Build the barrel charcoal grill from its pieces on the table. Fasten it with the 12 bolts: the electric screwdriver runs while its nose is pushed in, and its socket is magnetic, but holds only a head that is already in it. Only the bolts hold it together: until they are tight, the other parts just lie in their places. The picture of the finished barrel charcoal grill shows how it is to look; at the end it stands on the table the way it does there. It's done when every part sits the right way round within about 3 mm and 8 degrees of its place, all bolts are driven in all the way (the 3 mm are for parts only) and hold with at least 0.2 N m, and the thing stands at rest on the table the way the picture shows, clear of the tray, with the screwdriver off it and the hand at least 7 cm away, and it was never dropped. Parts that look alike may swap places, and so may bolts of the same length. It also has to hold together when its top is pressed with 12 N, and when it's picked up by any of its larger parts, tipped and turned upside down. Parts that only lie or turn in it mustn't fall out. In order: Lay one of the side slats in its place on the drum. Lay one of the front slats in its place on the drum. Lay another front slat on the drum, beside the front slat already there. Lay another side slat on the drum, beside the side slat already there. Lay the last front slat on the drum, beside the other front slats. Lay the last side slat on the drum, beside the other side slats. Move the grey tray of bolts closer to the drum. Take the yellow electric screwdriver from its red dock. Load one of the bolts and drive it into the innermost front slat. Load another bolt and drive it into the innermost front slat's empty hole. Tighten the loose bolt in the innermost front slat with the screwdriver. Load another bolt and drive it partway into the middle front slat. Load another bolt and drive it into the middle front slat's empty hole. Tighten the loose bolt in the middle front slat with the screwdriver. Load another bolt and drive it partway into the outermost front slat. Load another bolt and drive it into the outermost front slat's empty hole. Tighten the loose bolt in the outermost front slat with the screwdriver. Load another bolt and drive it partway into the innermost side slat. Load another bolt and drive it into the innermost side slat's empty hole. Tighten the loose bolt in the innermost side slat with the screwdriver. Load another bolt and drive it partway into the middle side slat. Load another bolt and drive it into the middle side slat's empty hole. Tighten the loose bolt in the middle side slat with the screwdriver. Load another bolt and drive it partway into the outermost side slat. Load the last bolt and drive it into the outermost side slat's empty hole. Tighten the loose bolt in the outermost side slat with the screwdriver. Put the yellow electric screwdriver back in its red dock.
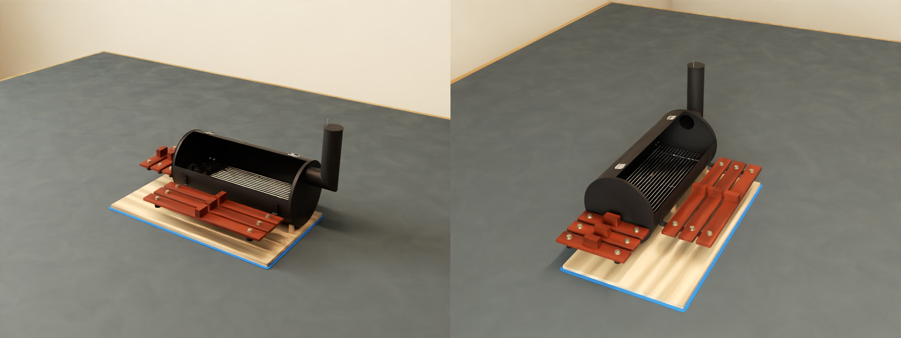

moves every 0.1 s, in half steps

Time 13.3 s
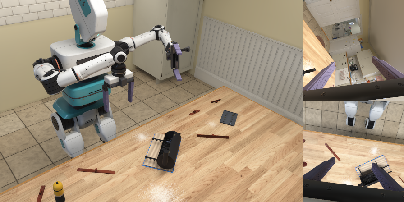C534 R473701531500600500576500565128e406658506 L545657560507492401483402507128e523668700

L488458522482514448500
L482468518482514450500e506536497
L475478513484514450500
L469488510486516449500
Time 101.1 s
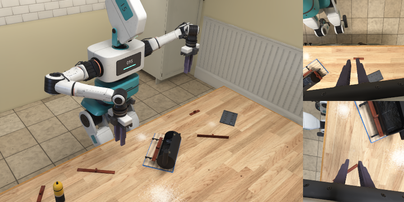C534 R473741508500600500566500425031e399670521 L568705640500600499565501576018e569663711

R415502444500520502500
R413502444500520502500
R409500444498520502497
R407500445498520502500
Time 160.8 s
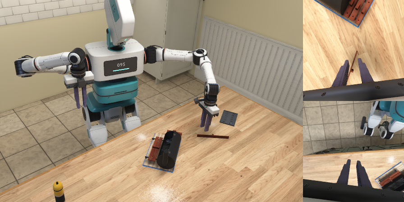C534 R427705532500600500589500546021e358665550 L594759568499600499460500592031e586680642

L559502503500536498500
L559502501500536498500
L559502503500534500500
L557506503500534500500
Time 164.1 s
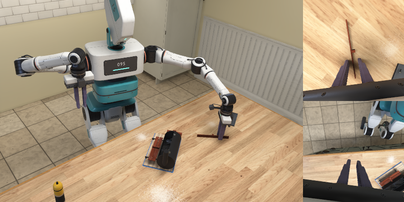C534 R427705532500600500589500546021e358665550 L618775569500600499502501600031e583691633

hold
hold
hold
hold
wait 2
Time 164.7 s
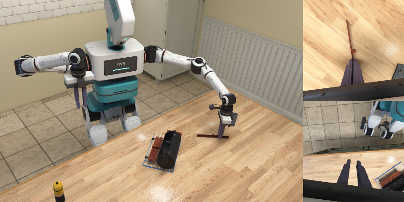C534 R427705532500600500589500546021e358665550 L618775569500600499502501600003e583691633

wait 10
R504502502502504500500 L500494500
R513508505504512503500 L500478500
R521514508509520505500 L492458499500496500500
R527518509513526507500 L473440497500486500500
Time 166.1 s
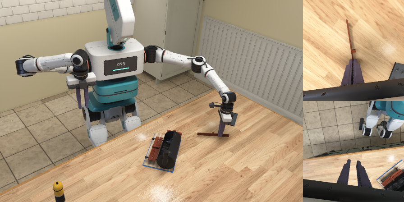C534 R429706533498600502591501541021e361664549 L618772569500600499501501600003e584688634

R529522511517530506500 L453428496500476500500
R531522510519532504500 L439428495500470502500
R531520508521530504500 L431432496502468502500
R531518510521530504500 L425440495502466502500
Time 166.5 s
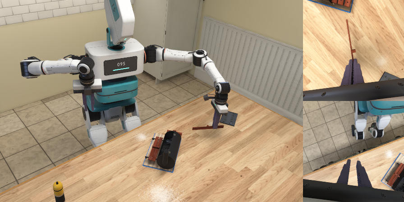C534 R436712535496598518599501516021e368663544 L605755568501600499479501598003e585680640

R532518512520530502500 L421448493500466502500
R532518512522528499500e517504490 L423456495500466502500e497472506
R532518512522528499500 L425464495500464502500
R533516510522528499500 L425472493500464502500
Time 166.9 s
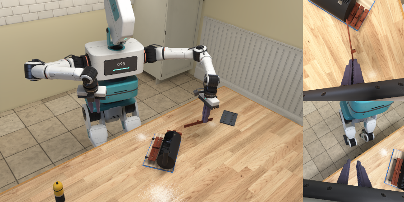C534 R443716538501594535600501494021e373664542 L588745566501600499454501589003e585674642

R535516510522528497500 L427480493500464502500
R535518510524528495500 L425484493500464502500
R534518512523526493500 L425486493500466502500
R536518512523526491500 L427486493500466500500
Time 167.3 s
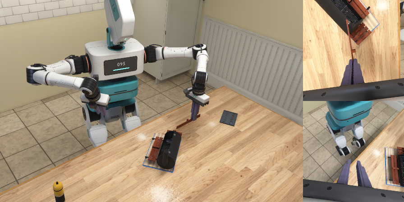C534 R451720540512586549596502474021e375669539 L572741565500600499432501573003e583671640

R536516512523526491497 L427488493500464500500e487478479
R535514510523526491507 L427488493500464502500
R535514508523526489500 L427490495500466502500
R537516506523526487500 L425492495500466502500
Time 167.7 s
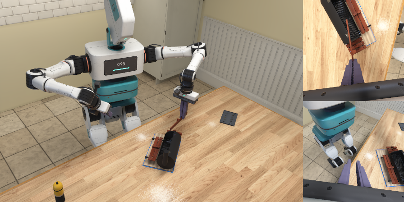C534 R459723542529575560589502455018e373675539 L556738563501600500415501553003e581667635

R539516505522526485500 L425494495500464500500
R539516505522526485500e482524504 L425494493500464500500
R539516507520526485500 L426494491500464502500
R537514508520524483500 L427494495500464502500
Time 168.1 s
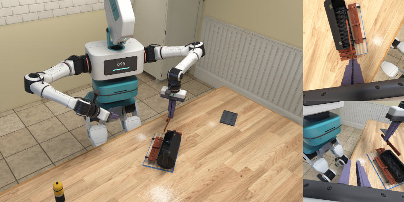C534 R467727543548560564579501439018e370681539 L540737562501600500404501528003e576664627

R539512507520524481500 L427494497500466500500e472476469
R541514505520524480500 L427494495500466500500
R539514507519524478500 L427494493500464500500
R537514504519524478500 L427494493498464502500
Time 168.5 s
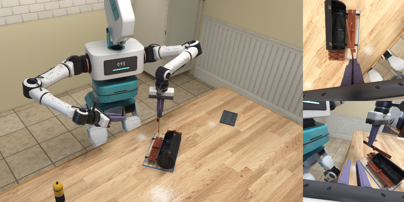C534 R476730545567542561567501426018e366689541 L523736561501600500400501501003e569659619

R534514502517522478500 L427496495498466502500
R534512502517522476500 L427498497500466500500
R536510502517522476500 L425498497500464500500
R536510500517520474500 L425498495500464500500e450478468
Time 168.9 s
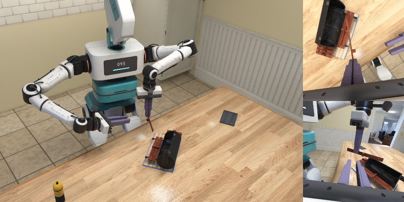C534 R484733546582520553554501416018e364698543 L507735560501600500403501474003e560655612

R534510500515518474500 L435498496500468502500
R528510501512514478500 L449500496500476502500
R522506501508510483500 L468502498500484500500
R512504501 L484500500
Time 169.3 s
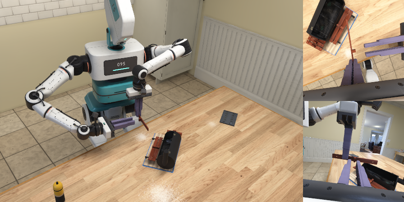C534 R490735546589503546546501411018e365708544 L496735559501600500410501457003e551652606

R502502502502502498500 L496500500
L500500500498500502500
hold
hold
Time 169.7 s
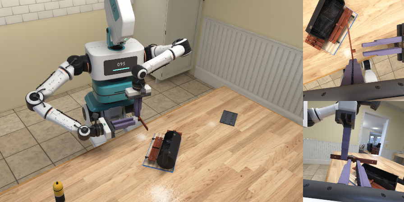C534 R491735546590500544544501410018e365709544 L495735559500600500410500455003e552652607

hold
hold
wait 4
R504500500e505494495
R514500502500498500500
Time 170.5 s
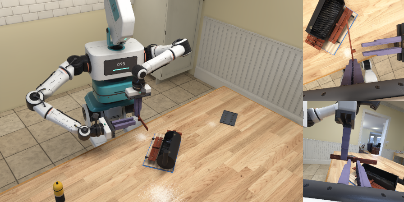C534 R491735546590500544544501410018e366708544 L495735559500600500410500456003e552652607

R521500508
R523500509500498500500
R521500510
R519500508
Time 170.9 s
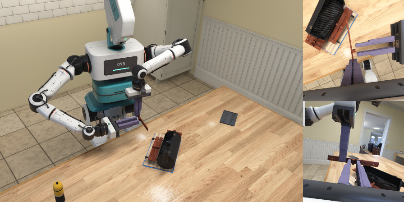C534 R496735548589500545545501411018e369709542 L495735559500600500410500456003e552652607

R515500508
hold
hold
R500500500500500500482
hold
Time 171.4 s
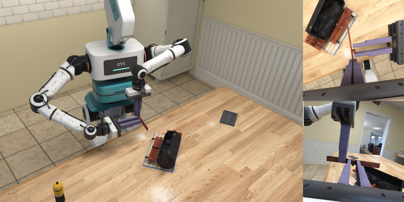C534 R498735549589500545545501411018e371710542 L495735559500600500410500456003e552652607

hold
hold
hold
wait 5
L500500500502500500516
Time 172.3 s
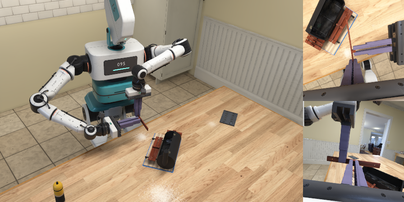C534 R498735549589500546546501411007e371710542 L495735559500600500410500455003e552652607

hold
hold
hold
hold
